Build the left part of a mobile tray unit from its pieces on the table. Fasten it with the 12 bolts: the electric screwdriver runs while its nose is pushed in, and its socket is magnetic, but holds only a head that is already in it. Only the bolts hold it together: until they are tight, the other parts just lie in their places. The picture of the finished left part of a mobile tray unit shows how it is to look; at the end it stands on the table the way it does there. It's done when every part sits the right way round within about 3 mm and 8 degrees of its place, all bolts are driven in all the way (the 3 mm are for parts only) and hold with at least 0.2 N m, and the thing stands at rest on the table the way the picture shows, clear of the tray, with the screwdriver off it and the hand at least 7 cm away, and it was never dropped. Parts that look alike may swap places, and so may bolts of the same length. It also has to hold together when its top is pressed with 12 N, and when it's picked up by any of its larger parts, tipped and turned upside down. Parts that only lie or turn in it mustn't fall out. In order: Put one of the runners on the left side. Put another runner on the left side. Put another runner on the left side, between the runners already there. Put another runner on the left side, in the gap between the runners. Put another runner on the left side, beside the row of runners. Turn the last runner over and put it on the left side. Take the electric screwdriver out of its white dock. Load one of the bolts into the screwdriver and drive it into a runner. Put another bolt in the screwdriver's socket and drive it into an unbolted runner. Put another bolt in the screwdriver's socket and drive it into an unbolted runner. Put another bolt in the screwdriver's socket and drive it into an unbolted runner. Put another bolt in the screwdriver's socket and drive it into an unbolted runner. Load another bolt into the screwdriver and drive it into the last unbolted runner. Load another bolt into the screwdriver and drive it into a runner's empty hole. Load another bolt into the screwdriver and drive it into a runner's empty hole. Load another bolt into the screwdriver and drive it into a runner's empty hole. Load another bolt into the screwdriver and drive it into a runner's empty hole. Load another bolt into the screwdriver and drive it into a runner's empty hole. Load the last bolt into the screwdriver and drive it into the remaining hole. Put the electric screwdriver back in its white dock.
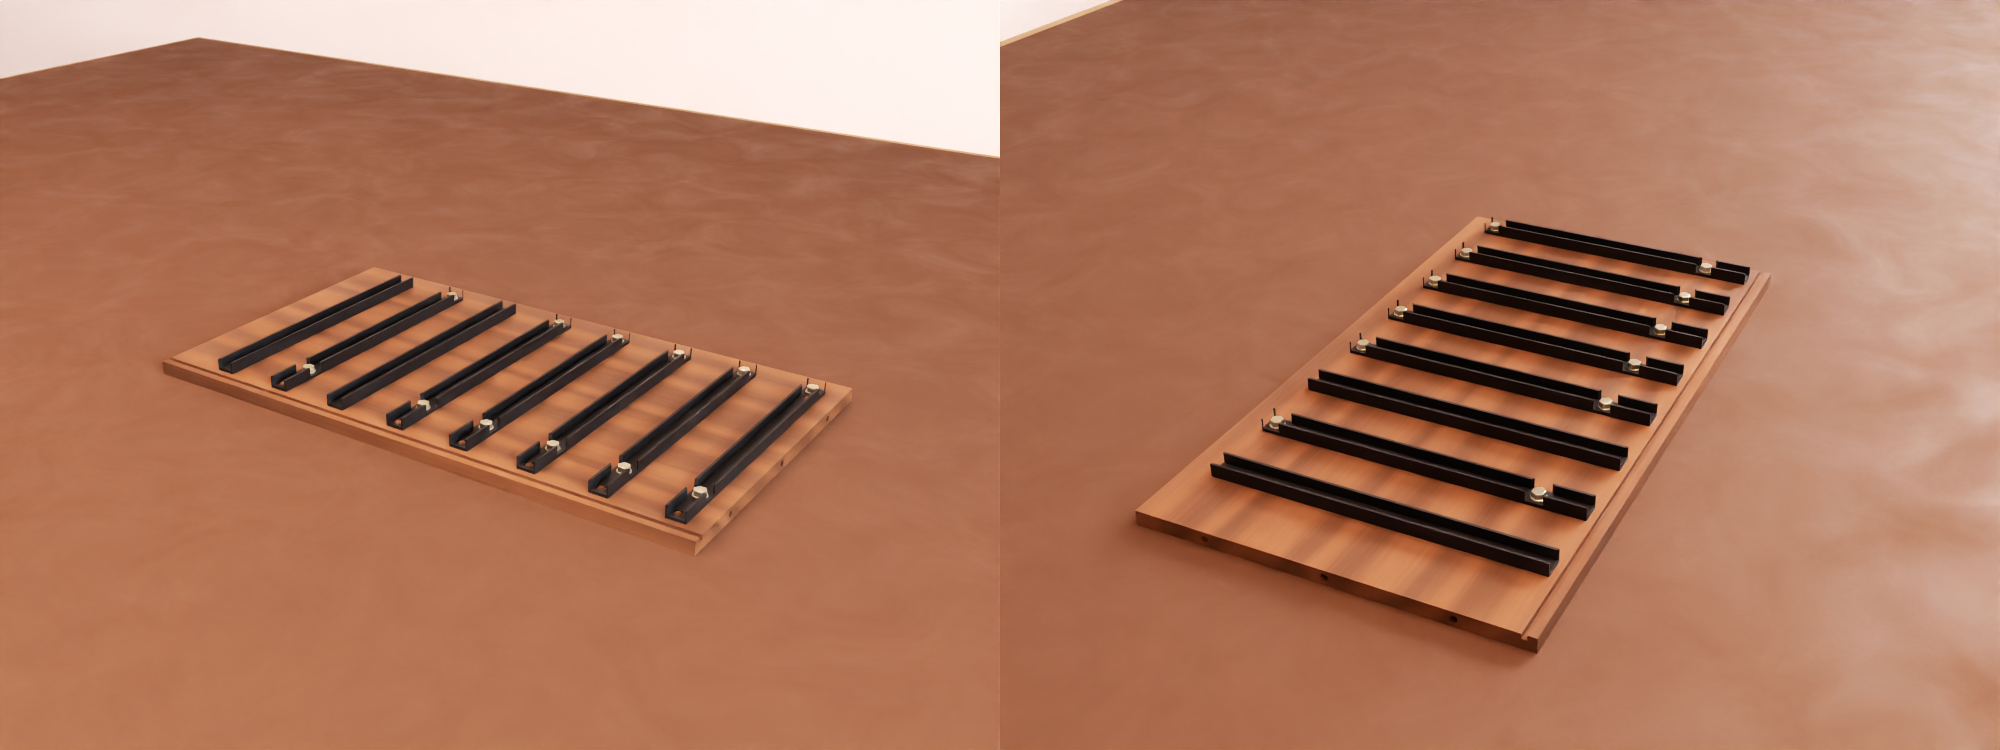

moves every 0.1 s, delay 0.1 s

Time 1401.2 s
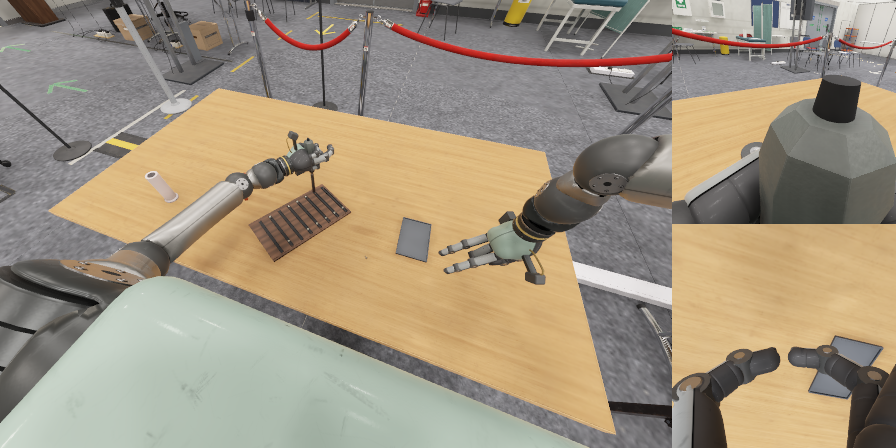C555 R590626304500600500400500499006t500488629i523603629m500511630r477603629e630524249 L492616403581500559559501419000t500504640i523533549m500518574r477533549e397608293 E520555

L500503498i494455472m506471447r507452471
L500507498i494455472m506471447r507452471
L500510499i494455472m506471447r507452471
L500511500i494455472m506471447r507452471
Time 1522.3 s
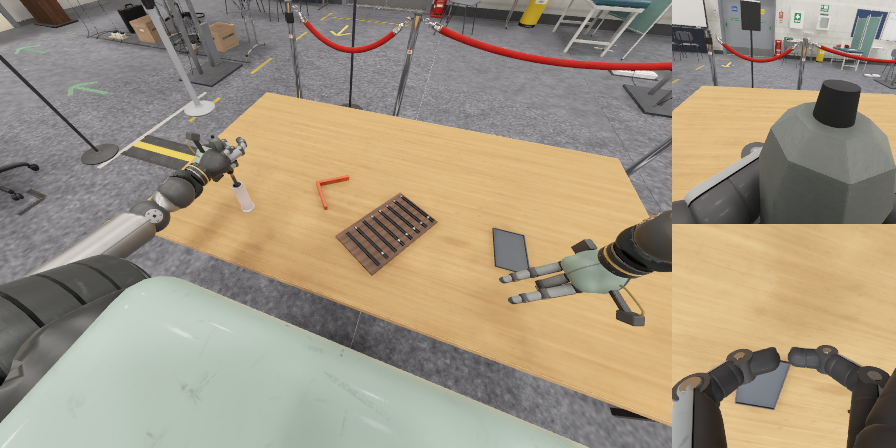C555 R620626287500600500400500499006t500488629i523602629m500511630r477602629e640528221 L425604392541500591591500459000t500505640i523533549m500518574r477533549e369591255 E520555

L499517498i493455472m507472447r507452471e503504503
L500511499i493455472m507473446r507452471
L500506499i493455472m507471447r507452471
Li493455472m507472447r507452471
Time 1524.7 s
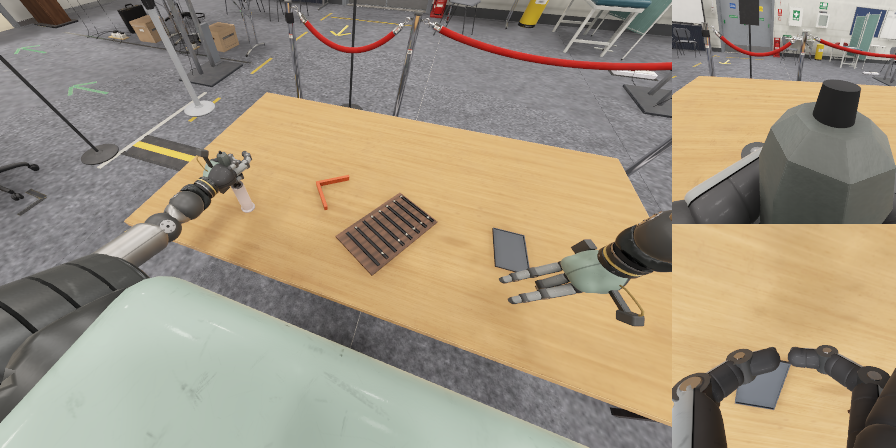C555 R620626287500600500400500499006t500488629i523602629m500511630r477602629e640528221 L425615392542500591591500458000t500505640i523533549m500518574r477533549e371595255 E520555

L500503498i493455472m507472447r507452471
L501504499i493455472m507473446r507452471
L501504499i493455472m507471447r507452471
L500504499i493455472m507472447r507452471
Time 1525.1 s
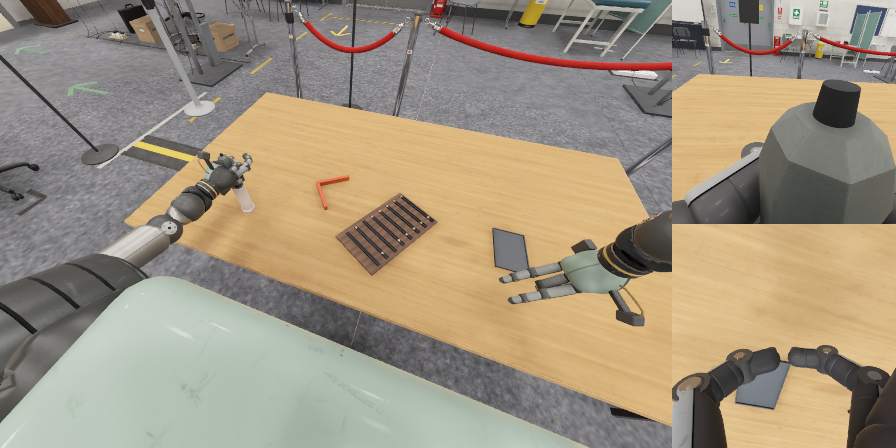C555 R620626287500600500400500499006t500488629i523602629m500511630r477602629e640528222 L425617391542501591591500458000t500505640i523533549m500518574r477533549e372596255 E520555

L500504499i493455472m507473446r507452471
L500498499i493455472m507471447r507452471
L499498499i493455472m507472447r507452471
Li493455472m507473446r507452471
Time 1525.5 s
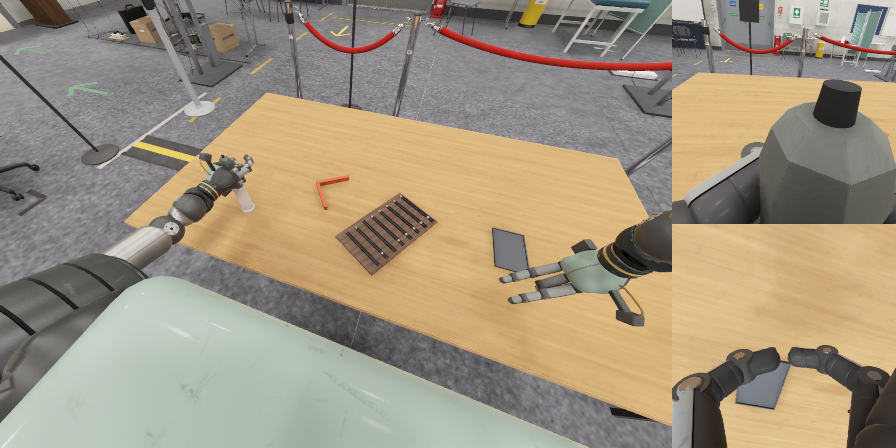C555 R620626287500600500400500499006t500488629i523602629m500511630r477602629e640528222 L425618392541501591591500459000t500505640i523533549m500518574r477533549e372597256 E520555

Li493455472m507471447r507452471
Li493455472m507472447r507452471
Li493455472m507473446r507452471
Li493455472m507471447r507452471
L500499499i493455472m507472447r507452471
L500499499501500500500t500490496i500479475m500493448r500477473
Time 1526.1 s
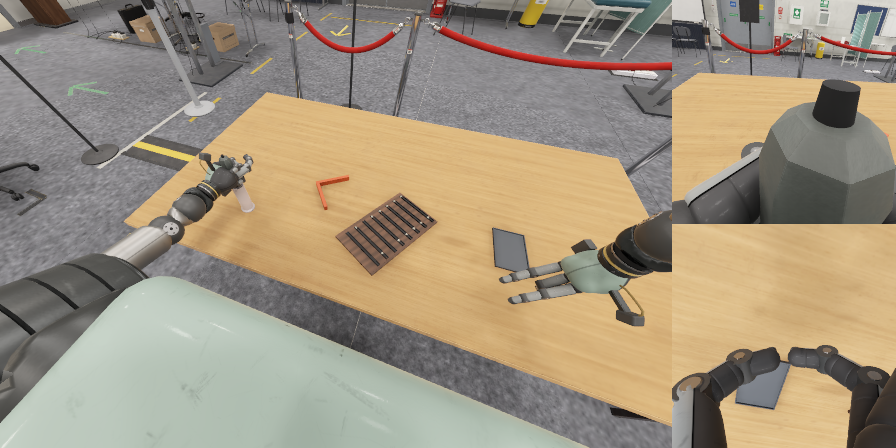C555 R620626287500600500400500499006t500488629i523602629m500511630r477602629e640528222 L425618391541501591591500459000t500505640i523533549m500518574r477533549e372597255 E520555

Lt500494499i500489481m500500451r500487478
Lt500513508i500507509m500521477r500508508
Lt500541511i500501558m500521525r500502557
Lt500553506i500458596m500484568r500460595
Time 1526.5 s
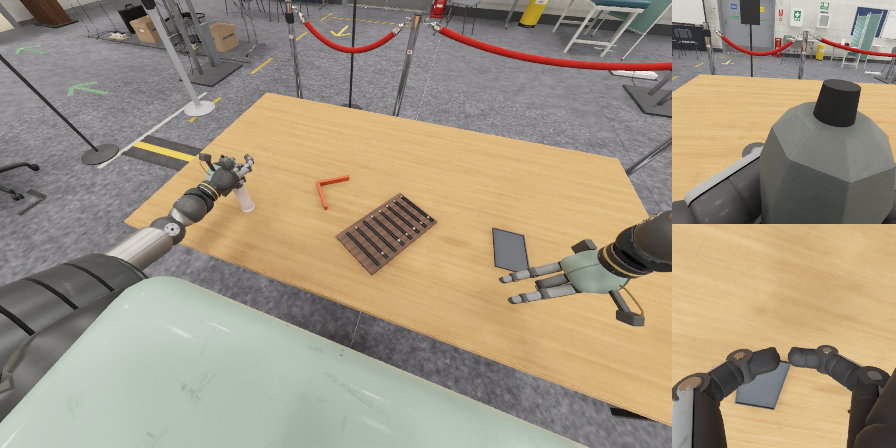C555 R620626287500600500400500499006t500488629i523602629m500511630r477602629e640528222 L425618392541500591591500459000t500511643i523535551m500519574r477536550e373597255 E520555

Lt500544499i500388583m500422576r500391586
Lm500404561
Lt500517495m500419512
Lt500511496i500472494m500463494r500471495
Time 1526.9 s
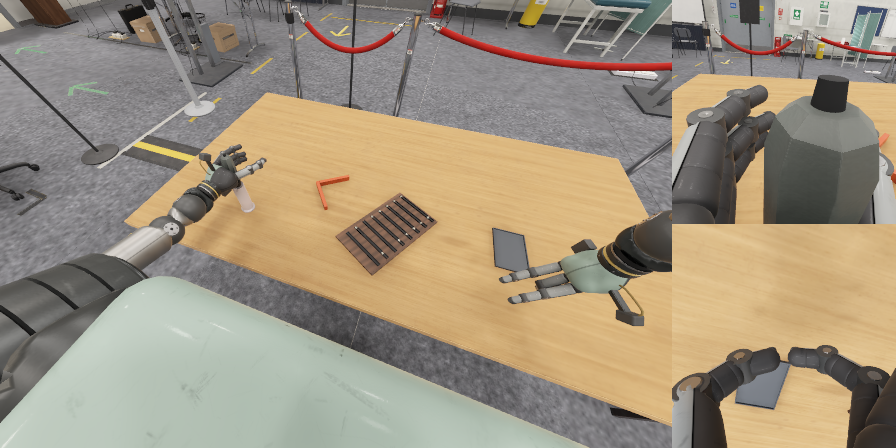C555 R620626287500600500400500499006t500488629i523602629m500511630r477602629e640528222 L425618392541500591591500459082t500564649i523457653m500465653r477461654e372597255 E520555

Li500488496m500485495r500484495
hold
Li500496499
L499500497
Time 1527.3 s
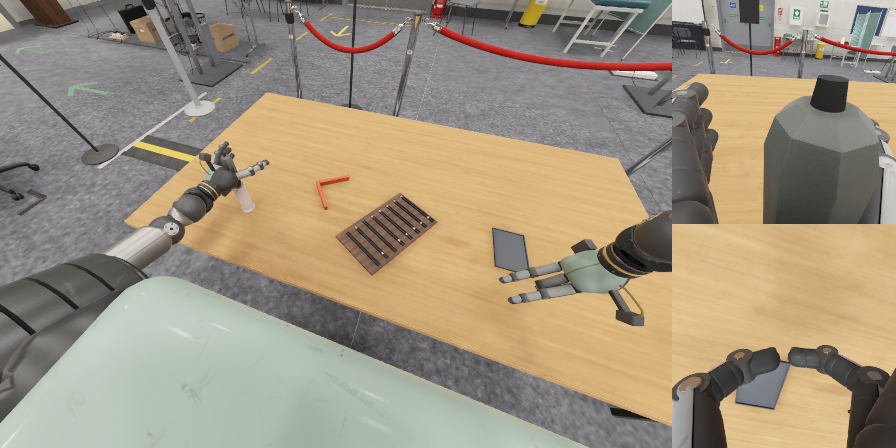C555 R620626287500600500400500499006t500488629i523602629m500511630r477602629e640528222 L425618391541500591591500459126t500575645i523428647m500428647r477429648e372597255 E520555

L497500493
L494499487
L491498479
L488498472
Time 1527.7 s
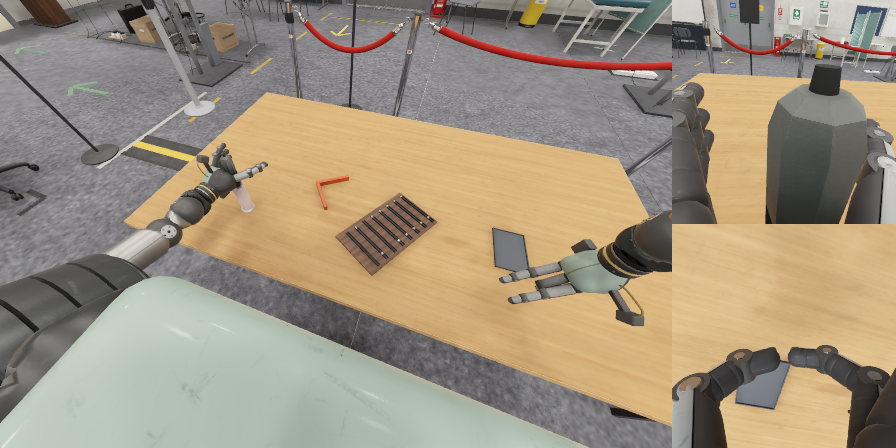C555 R620626287500600500400500499006t500488629i523602629m500511630r477602629e640528221 L424618389541500591591500459126t500575645i523426647m500426647r477427647e372596252 E520555

L484499467e493486470
L483499464
L484500464e503494463
L485500467e510503461
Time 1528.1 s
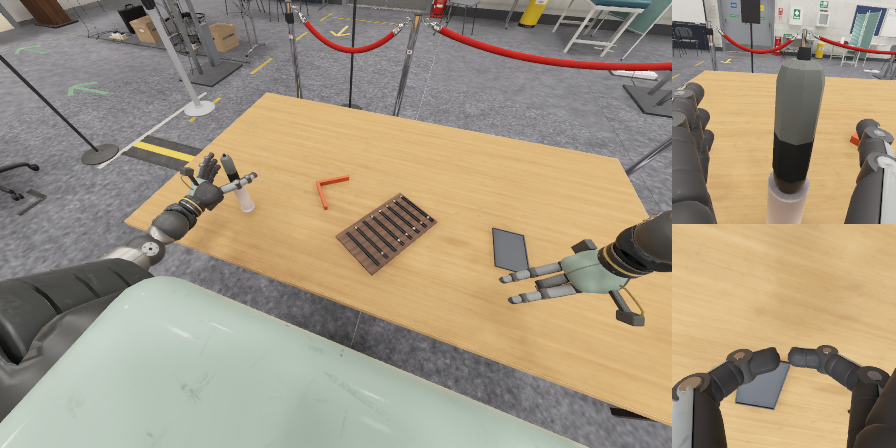C555 R620626287500600500400500499006t500488629i523602629m500511630r477602629e640528222 L418618375541500591591500459126t500576645i523426647m500426647r477427647e369591240 E520555

L486499471e512506465
L490499478500501500500e511505473
L494499485
L497498491e505503490
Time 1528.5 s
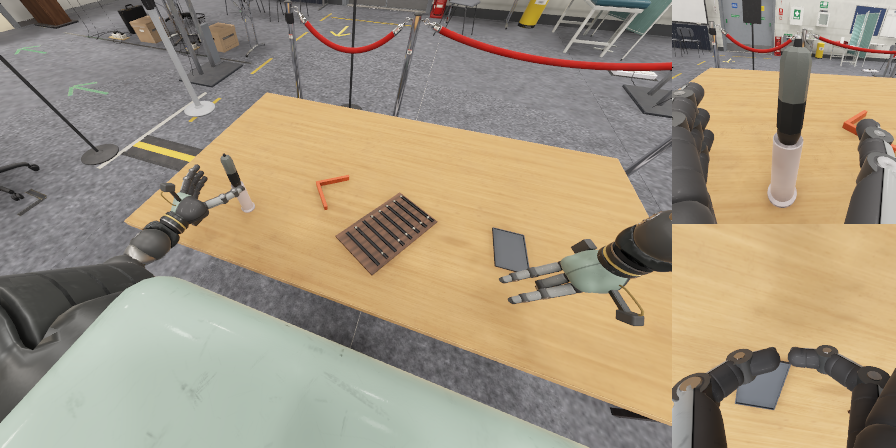C555 R620626287500600500400500499006t500488629i523602629m500511630r477602629e640528222 L412618363541500591591500459126t500576645i523426647m500426647r477427647e374592225 E520555

hold
hold
hold
L499500499
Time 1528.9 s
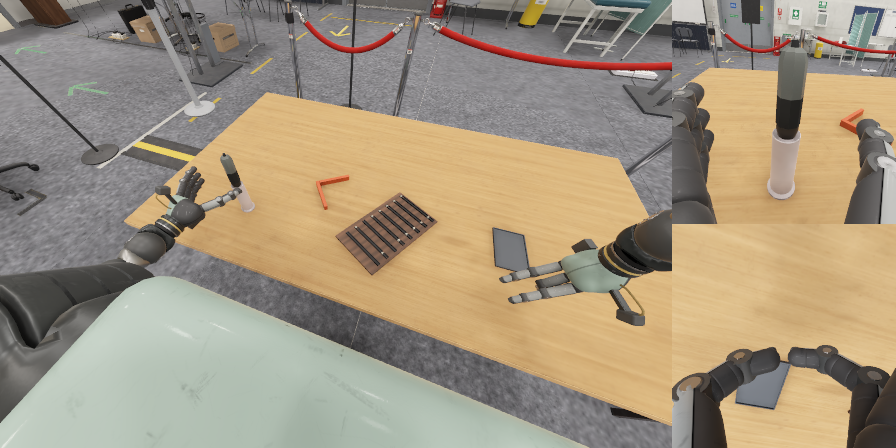C555 R620626287500600500400500499006t500488629i523602629m500511630r477602629e640528222 L411617361542500591591500458126t500576645i523426647m500426647r477427647e375593222 E520555

hold
hold
hold
hold
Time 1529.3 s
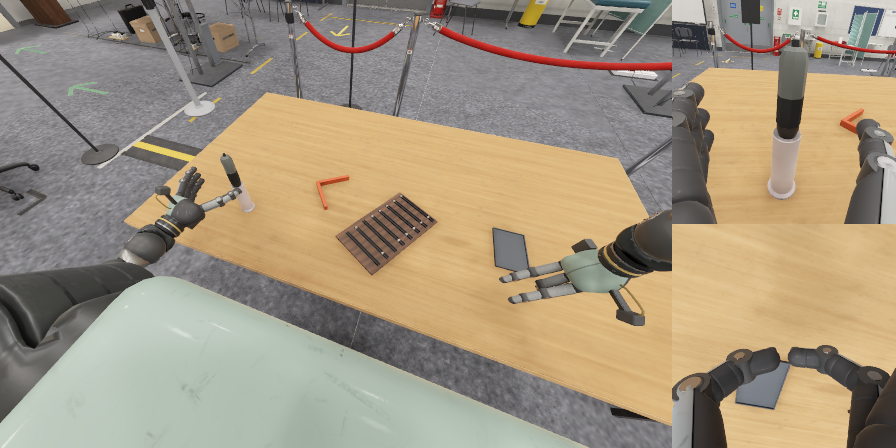C555 R620626287500600500400500499006t500488629i523602629m500511630r477602629e640528222 L411617361542500591591500458126t500576645i523426647m500426647r477427647e375593222 E520555

hold
hold
hold
hold
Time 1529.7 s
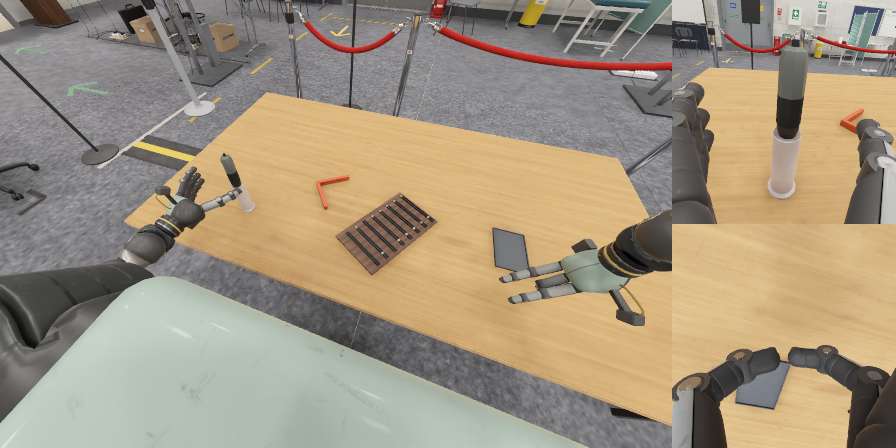C555 R620626287500600500400500499006t500488629i523602629m500511630r477602629e640528222 L411617361542500591591500458126t500576645i523426647m500426647r477427647e375593222 E520555

done
